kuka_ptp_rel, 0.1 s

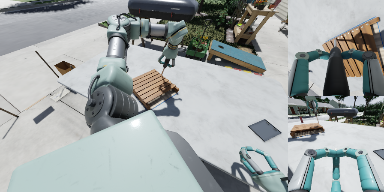R joints 29 40 -46 103 -77 35 -134, 503 -41 867, 34 93 -14, 79 -36 -50, 0, tips 0 -7 133, 7 4 133, -6 4 132. L joints 124 70 -127 94 -131 101 -89, 474 561 963, 12 31 -94, 20 -94 -29, 27, tips 0 21 132, 19 -14 132, -18 -10 132. Torso joints 322. Base. Head 64 50. Camera 58 70 1351, 28 57 -77, 90 -44 0

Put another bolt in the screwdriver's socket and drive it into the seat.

L: PTP_REL {A1 -1.02, A2 -1.13, A3 0.60, A4 -6.37, A5 4.35, A6 0.28, A7 -5.76}
L: GRIP(12.4)
